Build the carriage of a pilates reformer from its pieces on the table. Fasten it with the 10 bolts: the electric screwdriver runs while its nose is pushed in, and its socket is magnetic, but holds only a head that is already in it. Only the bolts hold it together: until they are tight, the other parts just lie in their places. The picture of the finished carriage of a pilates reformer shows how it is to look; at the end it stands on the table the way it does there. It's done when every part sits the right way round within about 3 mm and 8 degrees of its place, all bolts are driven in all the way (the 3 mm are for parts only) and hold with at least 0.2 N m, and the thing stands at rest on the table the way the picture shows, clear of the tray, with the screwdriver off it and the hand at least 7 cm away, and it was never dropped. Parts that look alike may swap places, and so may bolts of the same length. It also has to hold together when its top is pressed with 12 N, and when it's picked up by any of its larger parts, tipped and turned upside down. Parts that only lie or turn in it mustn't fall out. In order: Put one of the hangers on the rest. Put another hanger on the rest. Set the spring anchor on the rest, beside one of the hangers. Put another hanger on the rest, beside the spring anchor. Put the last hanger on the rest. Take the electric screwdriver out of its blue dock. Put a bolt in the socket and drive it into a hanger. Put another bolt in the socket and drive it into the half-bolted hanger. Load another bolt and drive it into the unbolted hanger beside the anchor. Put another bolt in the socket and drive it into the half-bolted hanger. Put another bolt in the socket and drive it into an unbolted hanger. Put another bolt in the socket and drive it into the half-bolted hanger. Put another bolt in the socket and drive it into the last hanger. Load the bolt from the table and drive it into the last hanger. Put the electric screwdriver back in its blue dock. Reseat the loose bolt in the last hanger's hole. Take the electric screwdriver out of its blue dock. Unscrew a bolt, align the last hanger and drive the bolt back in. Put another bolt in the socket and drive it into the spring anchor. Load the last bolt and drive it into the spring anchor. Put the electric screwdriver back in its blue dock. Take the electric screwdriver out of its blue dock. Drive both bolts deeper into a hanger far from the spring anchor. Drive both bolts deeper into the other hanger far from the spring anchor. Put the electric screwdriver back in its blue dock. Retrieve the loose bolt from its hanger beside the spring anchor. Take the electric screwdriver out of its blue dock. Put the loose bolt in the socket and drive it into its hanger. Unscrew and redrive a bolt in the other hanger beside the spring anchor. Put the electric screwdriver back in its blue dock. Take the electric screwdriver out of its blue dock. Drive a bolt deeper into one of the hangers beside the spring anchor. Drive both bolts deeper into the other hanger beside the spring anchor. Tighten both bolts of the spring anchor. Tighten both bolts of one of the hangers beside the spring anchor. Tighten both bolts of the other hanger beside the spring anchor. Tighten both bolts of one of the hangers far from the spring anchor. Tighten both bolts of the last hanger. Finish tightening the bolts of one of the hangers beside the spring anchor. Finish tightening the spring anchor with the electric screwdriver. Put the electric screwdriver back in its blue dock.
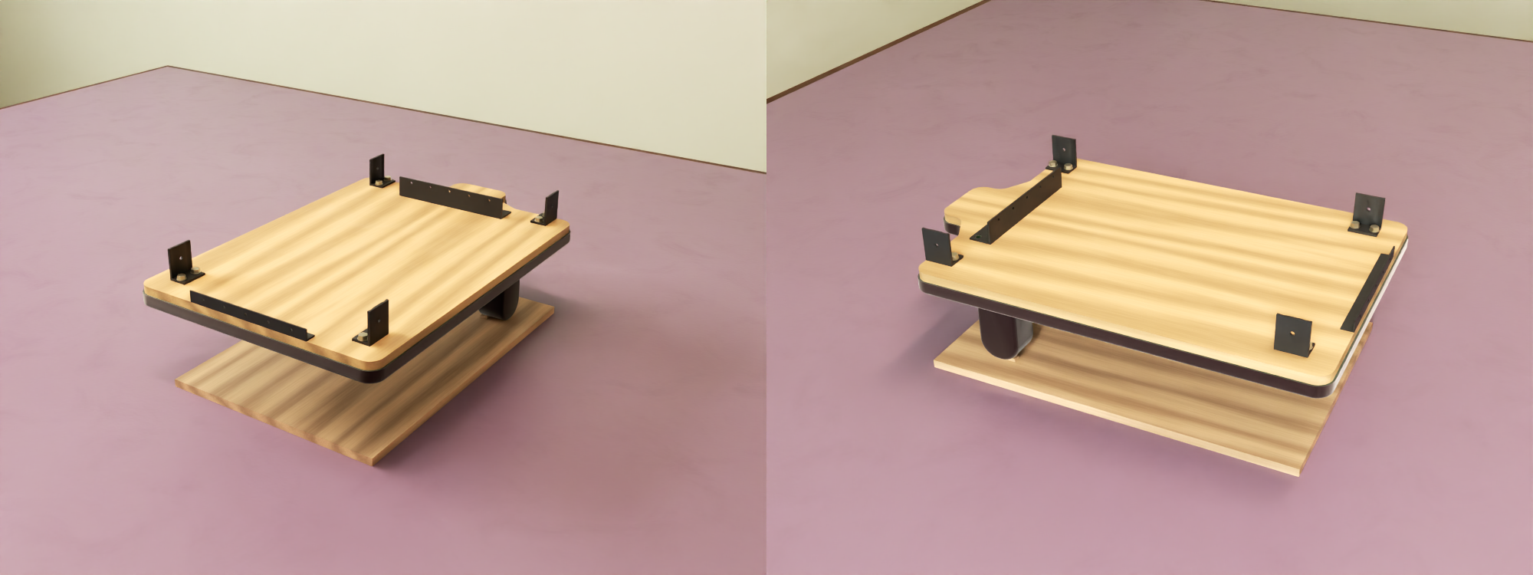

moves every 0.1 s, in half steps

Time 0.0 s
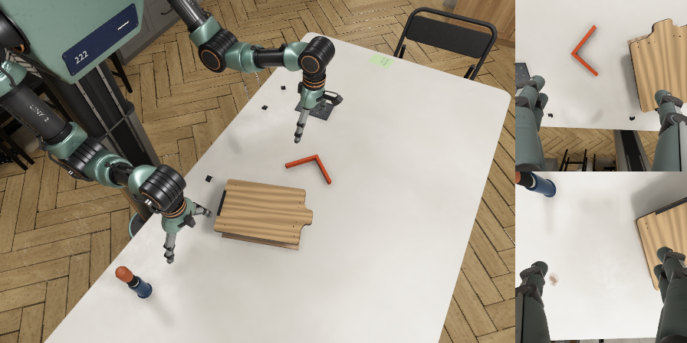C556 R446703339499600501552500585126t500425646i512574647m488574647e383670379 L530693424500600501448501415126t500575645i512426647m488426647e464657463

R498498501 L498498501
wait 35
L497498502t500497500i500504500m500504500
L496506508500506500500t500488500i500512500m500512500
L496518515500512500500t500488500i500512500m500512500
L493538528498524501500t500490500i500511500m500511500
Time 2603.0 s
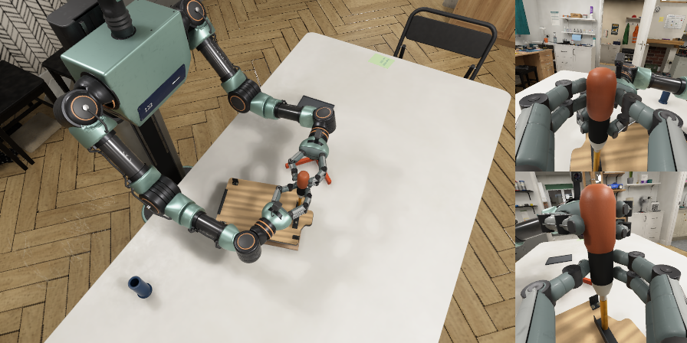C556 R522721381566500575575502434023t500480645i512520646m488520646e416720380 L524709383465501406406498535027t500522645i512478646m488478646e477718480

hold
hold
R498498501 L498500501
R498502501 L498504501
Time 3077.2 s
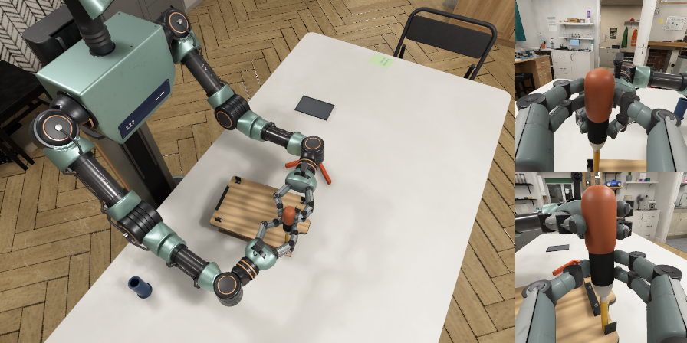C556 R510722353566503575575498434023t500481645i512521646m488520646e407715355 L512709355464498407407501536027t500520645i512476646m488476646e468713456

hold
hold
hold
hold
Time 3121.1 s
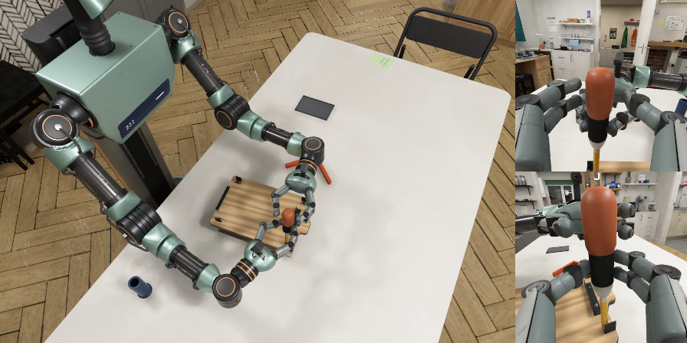C556 R510721352566502575575498434023t500481645i512520646m488520646e407714354 L512709354464498407407501536045t500531645i512470646m488469646e468713455

Lt500496500i500504500m500504500
Lt500496500i500504500m500504500
Lt500496500i500504500m500504500
Lt500496500i500504500m500504500
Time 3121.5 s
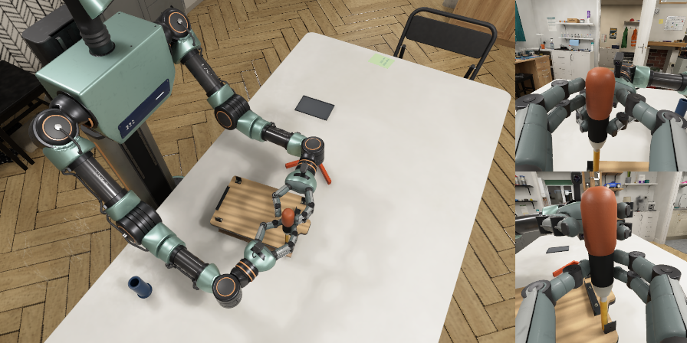C556 R510721352566502575575498434023t500481645i512520646m488520646e407714354 L512709354464498407407501536035t500526645i512474646m488474646e468713455

Rm500473488 Lt500496500i500499500m500499500
L497498502499500498500t500499500
Lt500492497i500507498m500507498
Lt500480492i500519495m500518495
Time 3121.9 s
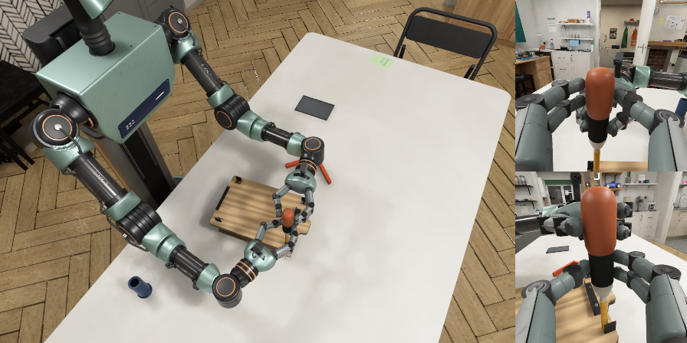C556 R510721352566502575575498434023t500480645i512520646m488520646e407714354 L512709354464497407407501536031t500523645i512475646m488475646e468713455

Lt500469484i500527490m500527490
Lt500469484
Lt500469484i500526490m500526490
hold
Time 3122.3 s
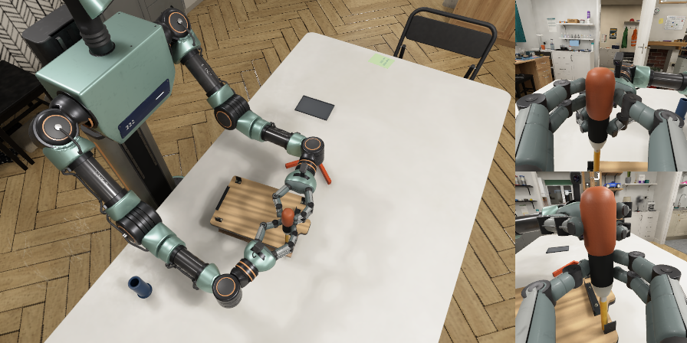C556 R510721352566502575575498434023t500480645i512520646m488520646e407714354 L512709354464497407407501536028t500521644i512476646m488476646e468713455

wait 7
R498500501 L498500501
R498506501 L498504501t500470485
R498510501 L498508501
R498512501 L500512503
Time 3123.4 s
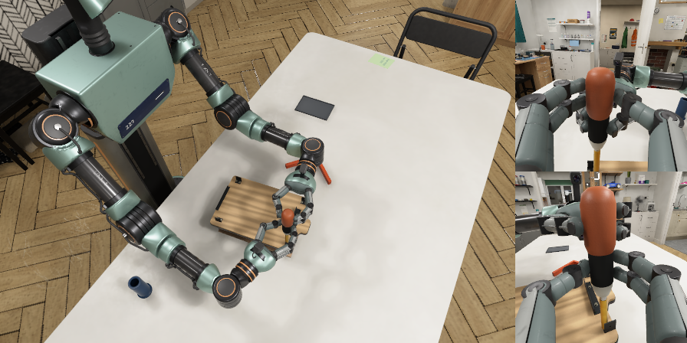C556 R510722352566502575575498434023t500480645i512520646m488520646e407714354 L511710354464497407407502536028t500521644i512476646m488476646e468713455

R498510501 L500510503
R498508501
Lt500469485
Li500525491m500524491
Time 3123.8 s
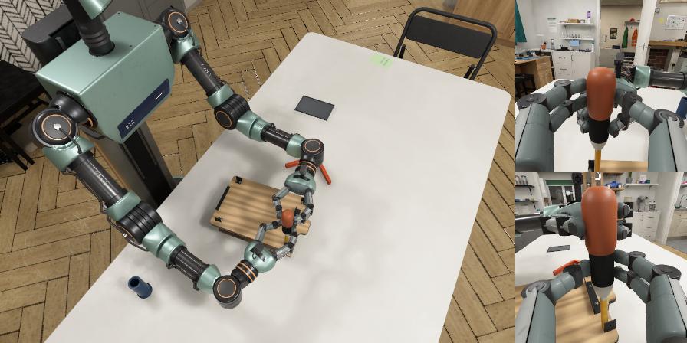C556 R510723352566502575575498434023t500481644i512521646m488520646e407714354 L512711354464497407407502536028t500522645i512477645m488478645e468713455

Rm500472487 Lt500468484i500524491
hold
R500498500 L500496503
R500492500 L500492503
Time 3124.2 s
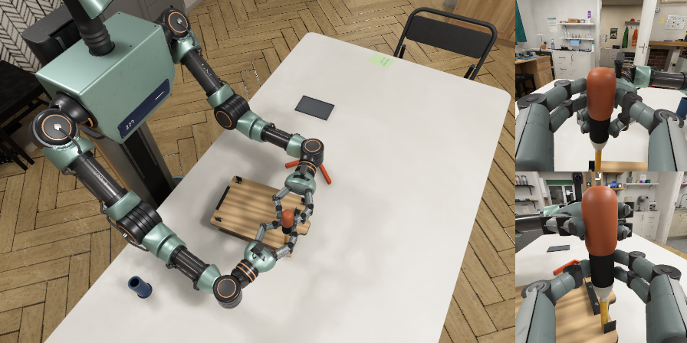C556 R510722352566502575575498434023t500481644i512521646m488520646e407714354 L512710354464497407407501536028t500522645i512477645m488478645e468713455

R500490500 L498490504m500523492
R500490500 L498490504500500500500
Lm500524491
Li500525491
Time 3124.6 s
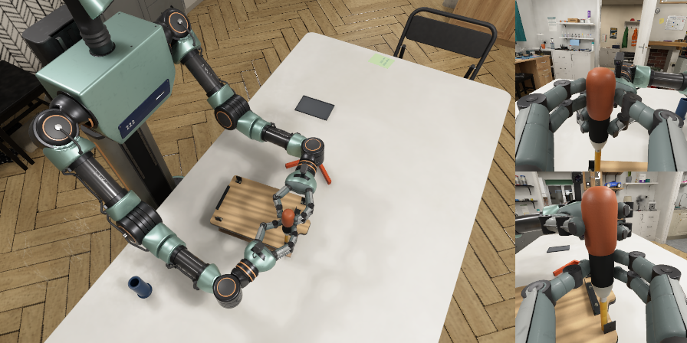C556 R510722352566502575575498434023t500481644i512521646m488520646e407714354 L512710354464498407407501536028t500522645i512477646m488477646e468713455

hold
hold
L498496501m500525491
hold
hold
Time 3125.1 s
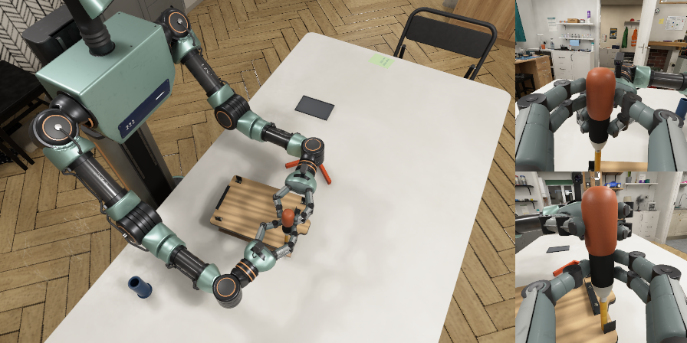C556 R510721352566502575575498434023t500481644i512521646m488520646e407714354 L512709354464497407407501536028t500522644i512477646m488477646e468712455

hold
R498498501500498500500t500519492i500483494m500483494 L498496504500498500500
R500498500498492501500t500503499i500497499m500497499 L495496504500492500500
R500496500500488500500t500499500i500501500m500501500 L495496504499488498500
